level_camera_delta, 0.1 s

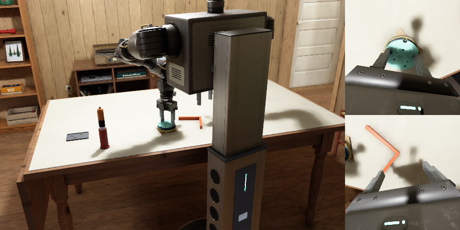R 166 627 1677, 0 100 0, 63 0 78, 103. L -47 700 1563, 0 100 0, 77 0 -64, 64. Base. Camera 1509, -1 39 92, 100 3 0

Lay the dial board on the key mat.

R500500500 L500506500500500500494 B500500500
